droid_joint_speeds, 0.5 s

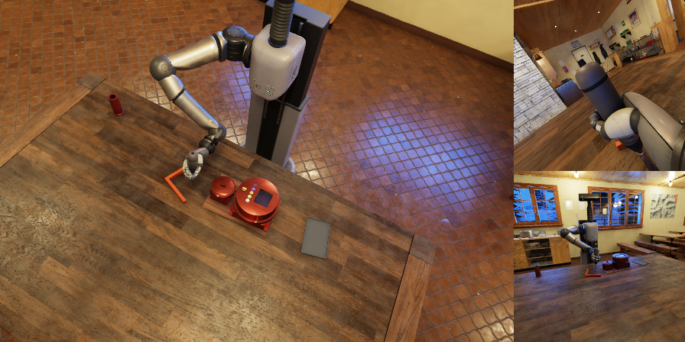R joints 91 35 45 121 164 -89 -149, 518 -51 147, 79 59 -19, 60 -80 0, 0, tips 13 41 101, 18 46 104, 3 48 104, -11 45 101. Torso joints 761. Base. Camera 973 336 1168, -50 -17 -85, -48 87 10

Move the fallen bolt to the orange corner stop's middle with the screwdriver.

[0.01, 0.05, -0.04, 0.06, -0.04, -0.03, 0.01, 1.00, 0.000, 0.000, 0.000, 0.000, 0.000, 0.000, 0.000, 0.000, 0.000, 0.000, 0.000, 0.000, 0.000, 0.000, 0.000, 0.000]
